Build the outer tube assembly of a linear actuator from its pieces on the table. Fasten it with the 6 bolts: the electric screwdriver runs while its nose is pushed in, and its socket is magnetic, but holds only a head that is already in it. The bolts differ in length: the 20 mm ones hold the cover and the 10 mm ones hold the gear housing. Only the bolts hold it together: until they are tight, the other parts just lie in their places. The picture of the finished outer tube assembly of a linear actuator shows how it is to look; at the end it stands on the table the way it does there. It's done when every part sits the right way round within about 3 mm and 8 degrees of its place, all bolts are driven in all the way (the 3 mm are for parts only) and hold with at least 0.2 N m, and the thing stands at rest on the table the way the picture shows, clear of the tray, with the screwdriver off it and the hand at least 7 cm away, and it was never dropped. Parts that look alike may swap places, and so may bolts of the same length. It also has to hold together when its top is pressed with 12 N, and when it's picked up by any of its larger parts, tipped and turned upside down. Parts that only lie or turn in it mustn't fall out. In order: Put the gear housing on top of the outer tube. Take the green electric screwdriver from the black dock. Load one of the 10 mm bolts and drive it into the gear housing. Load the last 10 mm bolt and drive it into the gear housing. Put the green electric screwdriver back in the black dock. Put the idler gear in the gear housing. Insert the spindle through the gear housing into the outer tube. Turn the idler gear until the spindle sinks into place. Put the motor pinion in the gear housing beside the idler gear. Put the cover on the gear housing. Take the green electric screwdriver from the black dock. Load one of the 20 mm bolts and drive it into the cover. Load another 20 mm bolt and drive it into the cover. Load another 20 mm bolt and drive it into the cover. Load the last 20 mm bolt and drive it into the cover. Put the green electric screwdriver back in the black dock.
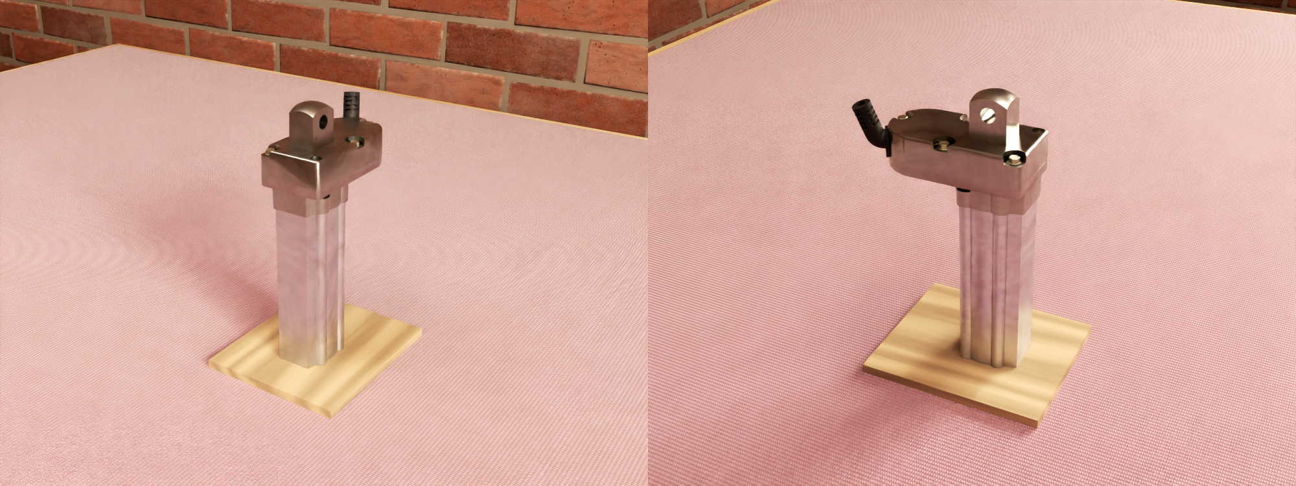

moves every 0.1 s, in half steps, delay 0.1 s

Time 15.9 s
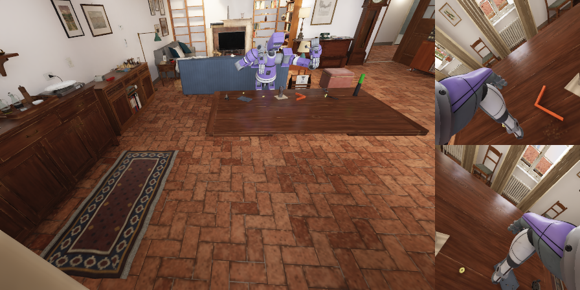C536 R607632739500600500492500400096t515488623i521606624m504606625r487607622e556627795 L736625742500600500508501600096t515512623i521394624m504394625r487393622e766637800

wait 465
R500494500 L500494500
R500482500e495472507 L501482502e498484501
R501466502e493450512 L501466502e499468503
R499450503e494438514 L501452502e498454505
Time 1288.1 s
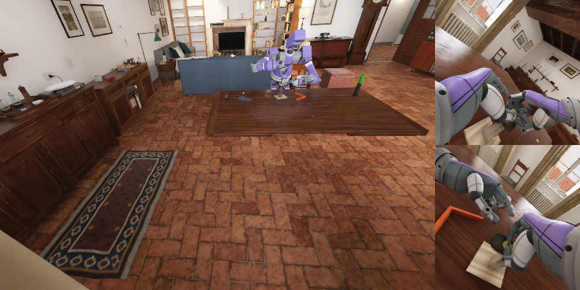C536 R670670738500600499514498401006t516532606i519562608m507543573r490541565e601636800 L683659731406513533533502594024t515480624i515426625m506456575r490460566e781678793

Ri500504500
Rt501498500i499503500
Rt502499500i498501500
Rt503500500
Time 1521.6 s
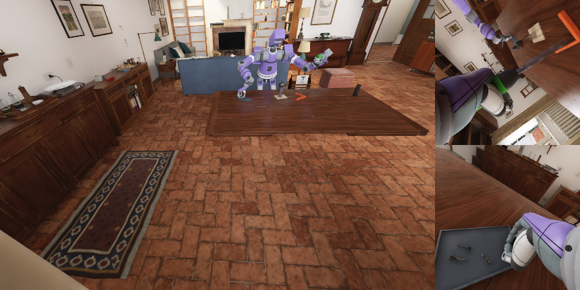C536 R557705745502598481401499487000t518539605i519554606m507544564r490542558e565637829 L746618730476514404596487474000t514461623i518453624m506460576r490462573e762651821

R500504500
hold
Rt500502500m500500501
hold
hold
hold
Ri500498499
R500502500
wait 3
Lt509474488
Re567696536
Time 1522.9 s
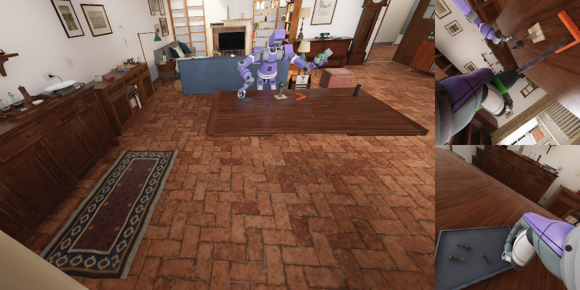C536 R557705745502598481401499487000t518540605i519554607m507545565r490542557e565637829 L746618730476514404596487474000t514461623i518453624m506460576r490462573e762651821

hold
Rt500502499i500497499
Rm500500499
hold
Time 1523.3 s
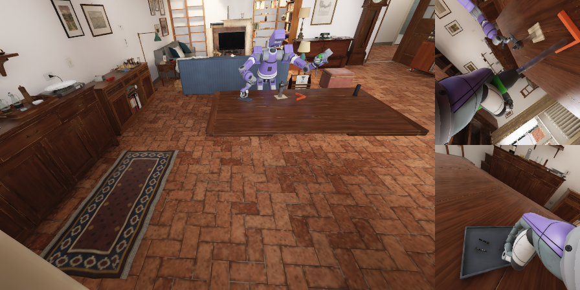C536 R564703740503598479402499480000t518541605i519554607m507545565r490542557e571653830 L746618729476515404596487474000t514461623i518453624m506460576r490462573e763651821

R481504516t500503499
R500498500
R500500500501500502500
Ri501497498
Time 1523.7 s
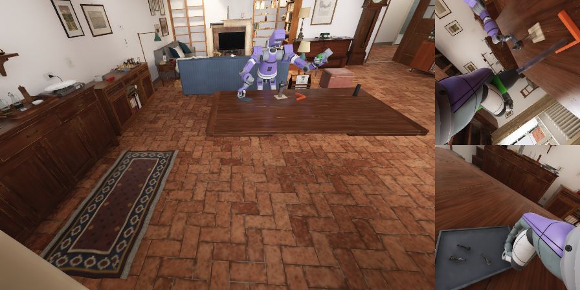C536 R557705746502598481401499487000t518541605i519553607m507545564r490542557e573661834 L746618729476514404596487474000t514461623i518453624m506460576r490462573e762651821

Rr500501499
R500502500
Rr499500500
hold
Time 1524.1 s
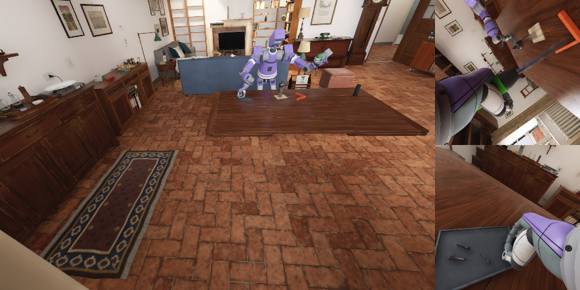C536 R557705746501598482401499487000t518541605i519553607m507545564r490543557e573661833 L746618730476514404596487474000t514461623i518453624m506460576r490462573e762651821

hold
hold
Rr501500500e518520500
hold
hold
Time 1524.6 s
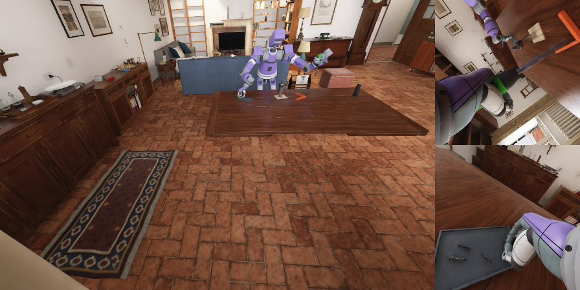C536 R557705746502598481401499487000t518541605i520554607m507545564r490543557e574663833 L746618730476514404596487474000t514461623i518453624m506460576r490462573e762651821

Ri500497499
Rm500500501
hold
Rr500500501 Lt508474488
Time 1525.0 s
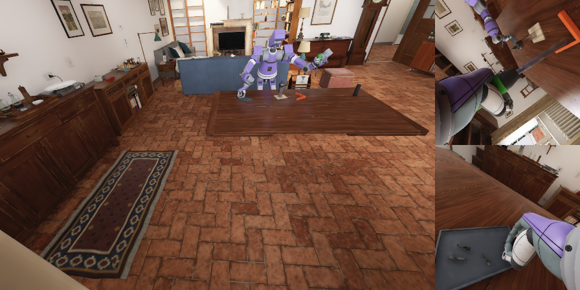C536 R557705746501598482401499487000t518541605i519554607m507545565r490543557e575664833 L746618730476514404596487474000t514461623i518453624m506460576r490462573e762651821

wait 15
Rt501502499
hold
hold
hold
hold
hold
R500498500 L496498500
R500482500 L481494503
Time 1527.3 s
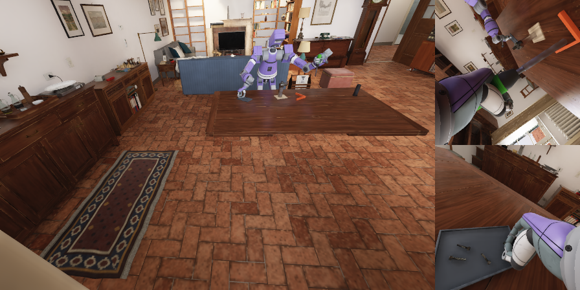C536 R557705746501598482401499487000t518541605i519553607m507545565r490543558e575664833 L746618730476514404596487474000t514461623i518453624m506460576r490462573e762651821

R502460499i501496498 L462490505
R504432500496498497500t500503499r500500499 L442482509501502502500
R513420503493496495500m500500499 L423478511
R535430507486490489500i500497498 L410474513
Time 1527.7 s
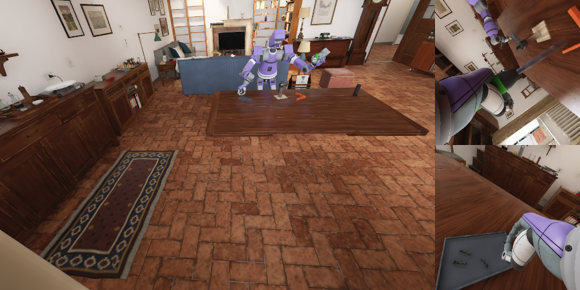C536 R558694746503598480401500486000t518540606i519553607m507545565r490543557e574662833 L737615731475514404596488474000t514461623i518453624m506460576r490462573e761652820

R554450509480484483500 L406474513500502500500
R561466510476480478500 L406474513501504502500
R561474510473480478500e482522540 L408474512501504502500
R561478510474482479500 L408474512
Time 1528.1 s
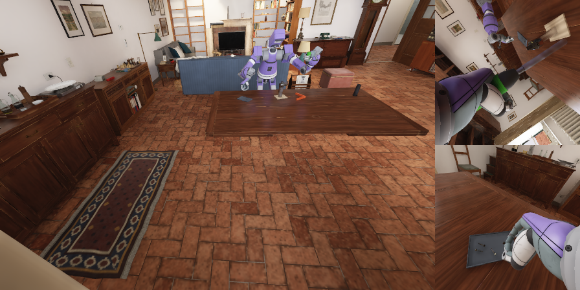C536 R570684747518593466404509474000t518540606i519553607m507545564r490543557e570664838 L717610733474514404595488472000t514461623i518453624m506460576r490462573e755654816

R563478511474480479500 L404472514499502503500
R564478508473480478500 L407472515
R564478508473480478500 L407474515501504502500
R564480508473480478500 L404474514e449490474
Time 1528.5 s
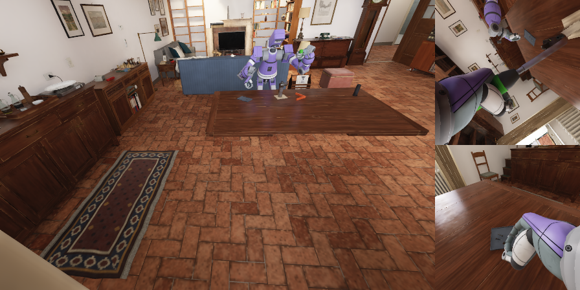C536 R584678749537580453411517458000t518541606i519553607m507545564r490543557e568669846 L697604735473513405595489471000t514461623i518453624m506460576r490462573e747653812

R563480509474480479500 L405474511501502502500
R564480508473480478500e504524531 L403474512501502502500
R564480508473480478500 L404472514
R564480508474482479500 L405472516498504501500
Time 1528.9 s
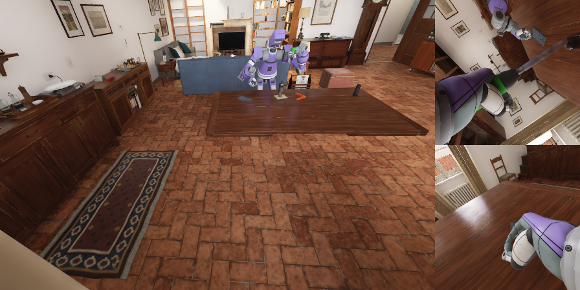C536 R597674750553566447419520444000t518541606i519553607m507545564r490543557e569674853 L679600737471513405595490470000t514461623i518453624m506460576r490462573e737650806

R562480507474482479500 L407474515
R563482507474480479500 L408476512501502502500
R563480507473480478500 L406472513501502502500e461464484
R563480507473480478500 L410474513501502502500e480452486
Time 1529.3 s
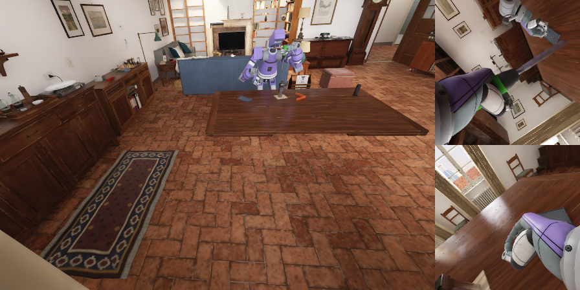C536 R613668752572543445433519428000t518541606i519553607m507545564r490543557e573680858 L655594740469511406594491468000t514461623i518453624m506460576r490462573e725645801

R566480507474480479500 L421476512501502502500e490450489
R566480507474480479500 L437482509e496456491
R563482507474482479500 L458488505500502500500e499468494
R563482505474482479500 L483494502
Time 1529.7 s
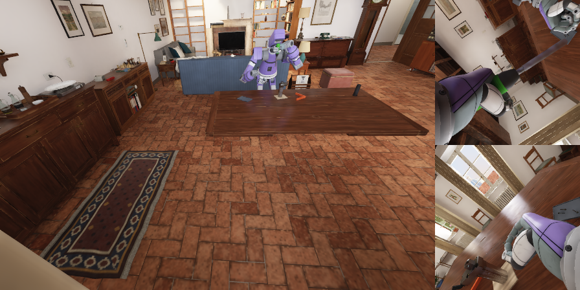C536 R627663754584521451447514416000t518541606i519553607m507545564r490543557e578685861 L640589742468511406594492467000t514461623i518453624m506460576r490462573e721635799

R564480504473480478500
R564482504474482479500e507500496
R557484503478484482500 L500500500
R544488503482486486500
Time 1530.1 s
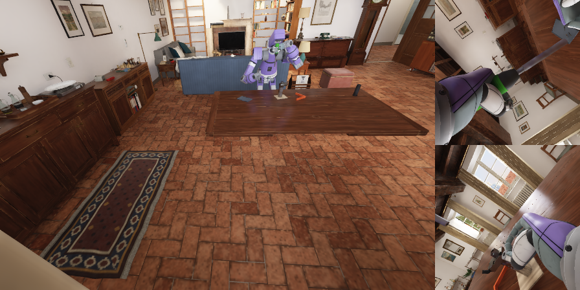C536 R641658755592500460460504408000t518541606i519553607m507545564r490543557e581687861 L638589742468510406594492467000t514461623i518453624m506460576r490462573e721633798

R529490504488490488500
R514494502
hold
hold
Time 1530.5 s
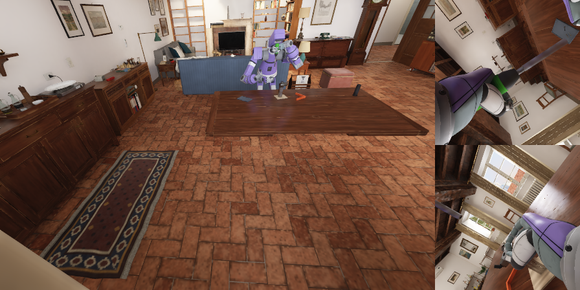C536 R647656756594490466466500406000t518541606i519553607m507545564r490543557e581686859 L638589742468510406594492467000t514461623i518453624m506460576r490462573e721633798

hold
hold
Ri501496498
hold
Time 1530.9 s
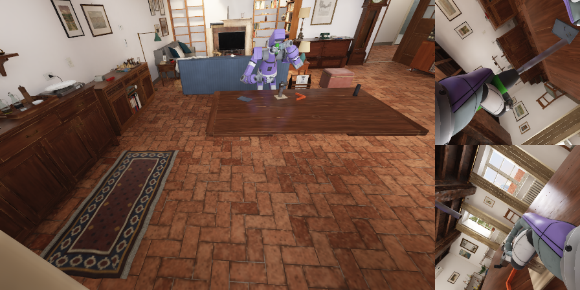C536 R647656756594491466466500406000t518541606i519553607m507545564r490543557e581686859 L638589742468510406594492467000t514461623i518453624m506460576r490462573e721633798

hold
Rt500503498
hold
hold
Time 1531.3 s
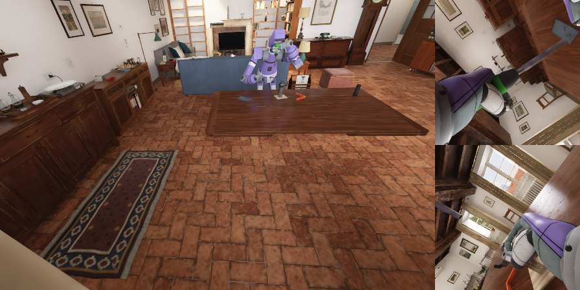C536 R647656756594491466466500406000t518541606i519553608m507545564r490543557e581686859 L638589742468510406594492467000t514461623i518453624m506460576r490462573e721633798

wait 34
L501508502
L501524502
L500544500
L500562500
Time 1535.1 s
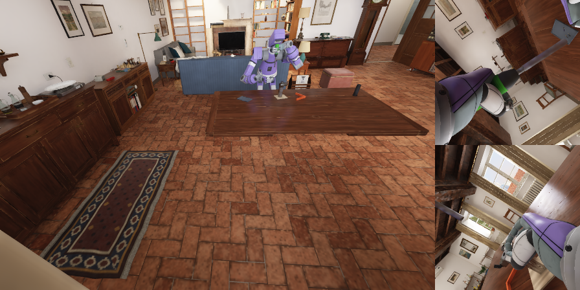C536 R646656756594491466466500406000t518541606i519553607m507545564r490543557e581686859 L638591742468510406594492467000t514461623i518453624m506460576r490462573e722635799

L500570500501500502500
L501574502
L501562502
L500546500
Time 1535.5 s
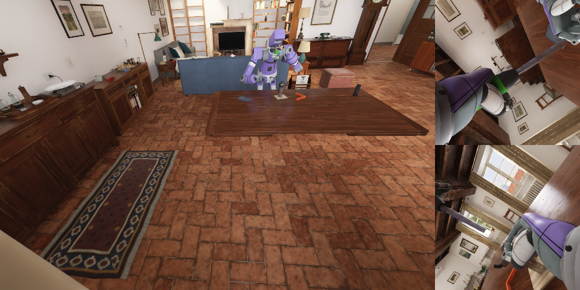C536 R646656756594491466466500406000t518541606i519553607m507545564r490543557e581686859 L638606742467510406594493467000t514461623i518453624m506460576r490462573e725646802

Rt501503499 L502528499
hold
hold
hold
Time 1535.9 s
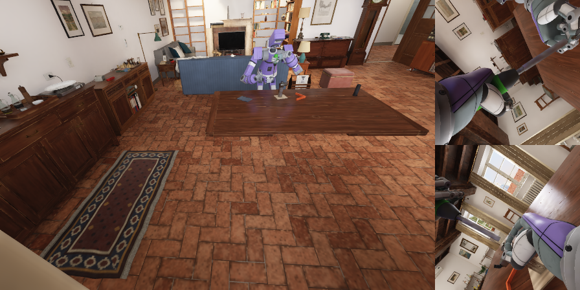C536 R646656756594491466466500406000t518541606i519553608m507545564r490543557e581686859 L639613742467510406594493467000t514461623i518453624m506460576r490462573e727651804

hold
hold
hold
Lt507473488
hold
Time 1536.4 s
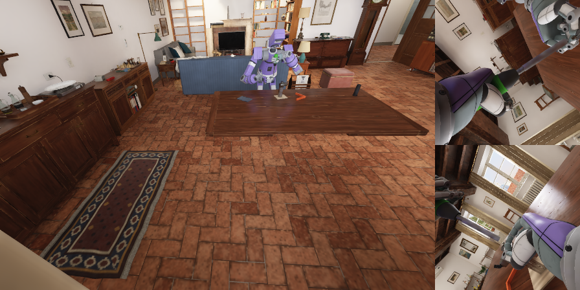C536 R646656756594491466466500406000t518541606i519553608m507545564r490543557e581686859 L639613742467510406594493467000t514461623i518453624m506460576r490462573e726651804

hold
Lt508473488i505524487
hold
hold
Lt508474488i505525486
Rt500504498
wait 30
Li505524487
hold
hold
hold
hold
hold
hold
hold
hold
R501498502496500500500 L500500500
R500498500492498497500 L504502498502504499500
R502500499488498493500
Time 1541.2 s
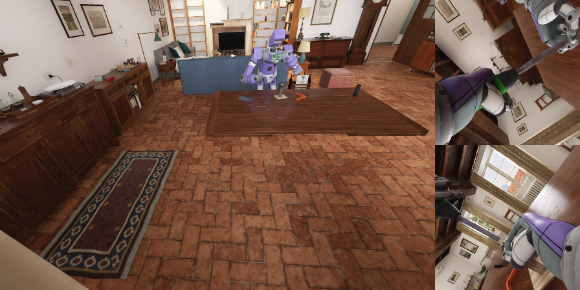C536 R647656756594490466466499406000t518541606i519553608m507545564r490543557e580686859 L639613742467510406594493467000t514461623i517453624m506460576r490462573e726651804

R504500498482498491500
R501500497483498493500 L500500500
R496500497486498494500
R497502499491498495500
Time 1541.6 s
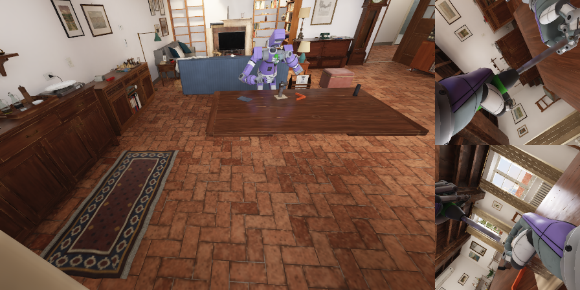C536 R647656755593482469467491406000t518541606i519553608m507545564r490543557e574680856 L639613742466510407593493465000t514461623i517453624m506460576r490462573e727651804

hold
hold
hold
hold
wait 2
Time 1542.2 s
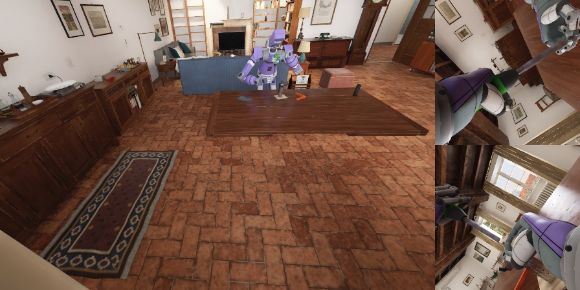C536 R647656755593479471468487406000t518541606i519553608m507545564r490543557e571676854 L639613742466510407593493465000t514461623i517453624m506460576r490462573e727651804

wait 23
R500498500
R498494501503500501500
R498492501504500503500
R501492502
R500492500
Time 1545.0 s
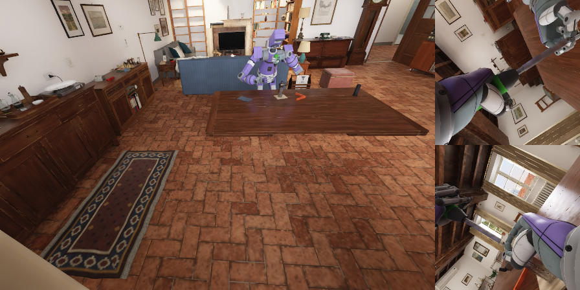C536 R646655755594480471468489406000t518541606i519553608m507545564r490543557e571677855 L639613742466510407593493465000t514461623i517453624m506460576r490462573e727651804

R500496500i500497498
hold
hold
hold
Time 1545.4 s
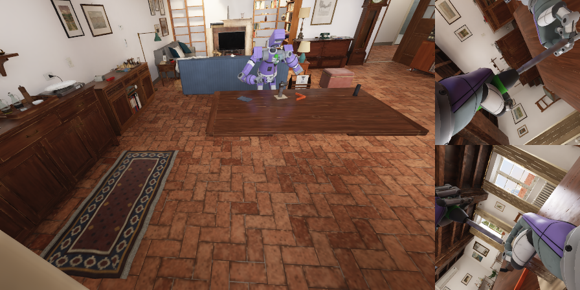C536 R646654755594480471468489406000t518541606i519553608m507545564r490543557e572678855 L639613742466510407593493465000t514461623i517453624m506460576r490462573e727651804

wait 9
R500498500
hold
R500498500
R500498500
R500496500
hold
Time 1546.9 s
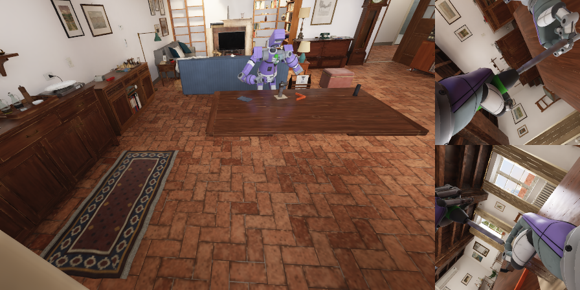C536 R646654755594480471468489406000t518541606i519553608m507545564r490543557e572678855 L639613742466510407593493465000t514461623i517453624m506460576r490462573e727651804

hold
R501498502
hold
hold
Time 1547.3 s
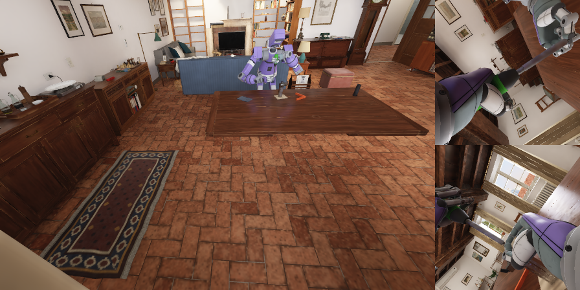C536 R646653755594480471468489406000t518541606i519553608m507545564r490543557e572678855 L639613742466510407593493465000t514461623i517453624m506460576r490462573e727651804

R500500500
R500504500
R500508500
R500510500
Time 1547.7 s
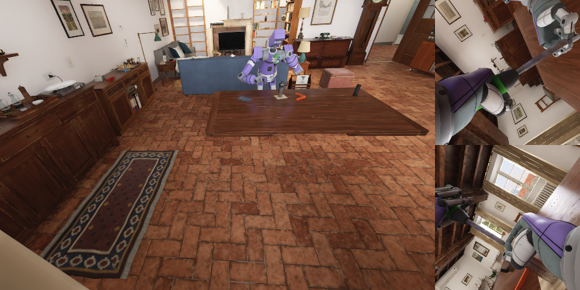C536 R646654755594480471468489406000t518541606i519553608m507545564r490543557e572678855 L639613742466510407593493465000t514461623i517453624m506460576r490462573e727651804

R500514500
R498518501
hold
R500504500
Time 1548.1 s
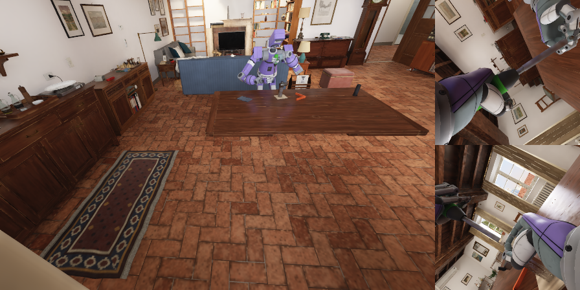C536 R646657755594480471468489406000t518541606i519553608m507545564r490543557e571677855 L639613742466510407593493465000t514461623i517453624m506460576r490462573e727651804

hold
R500500500
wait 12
Rt500504497
hold
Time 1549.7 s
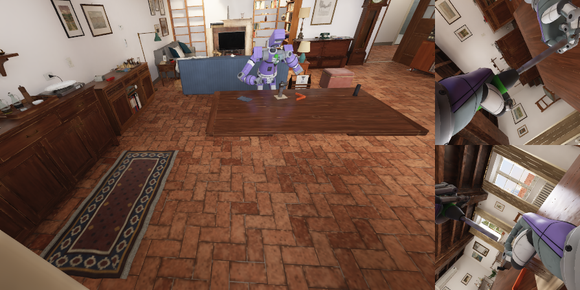C536 R646657755594480471468489406000t518541606i519553608m507545564r490543557e570676855 L639613742466510407593493465000t514461623i517453624m506460576r490462573e727651804

hold
hold
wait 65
R503496501498498496500
R503492501497496495500
